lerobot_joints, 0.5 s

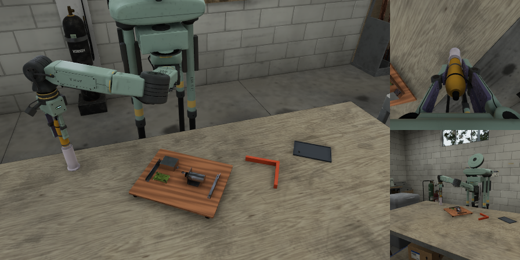R joints 12 106 79 99 72 98 -60, 444 -443 172, 0 0 -100, -80 -60 0, 29. Torso joints 589. Base. Camera 1392 -207 779, -78 22 -58, 28 96 -1
{"j1.pos": 11.9, "j2.pos": 106.2, "j3.pos": 78.6, "j4.pos": 98.7, "j5.pos": 72.1, "j6.pos": 98.4, "j7.pos": -60.4, "grip.pos": 24, "t1.pos": 589.3, "forward.pos": 0.0, "left.pos": 0.0, "turn_left.pos": 0.0}

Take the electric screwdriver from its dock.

{"j1.pos": 12.1, "j2.pos": 108.3, "j3.pos": 76.6, "j4.pos": 96.8, "j5.pos": 69.9, "j6.pos": 100.4, "j7.pos": -59.7, "grip.pos": 0, "t1.pos": 589.4, "forward.pos": 0.0, "left.pos": 0.0, "turn_left.pos": 0.0}
